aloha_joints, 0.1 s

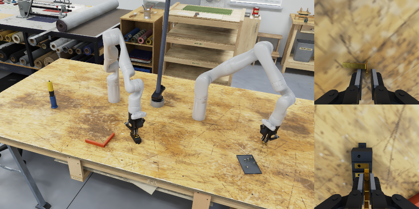R joints 31 44 -15 89 14 50 -6, 454 4 76, -1 -1 -100, 70 -71 0, 7. L joints -81 49 -16 92 19 52 94, 189 776 29, -11 -13 -99, -61 -78 17, 13. Camera 1671 512 1078, -81 -25 -53, -31 95 3
[-1.422, 0.850, -0.282, 1.603, 0.337, 0.904, 1.647, 0.15, 0.541, 0.770, -0.264, 1.547, 0.238, 0.870, -0.109, 0.08]

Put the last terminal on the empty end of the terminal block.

[-1.422, 0.850, -0.282, 1.603, 0.337, 0.904, 1.647, 0.00, 0.540, 0.773, -0.265, 1.548, 0.238, 0.865, -0.109, 0.00]
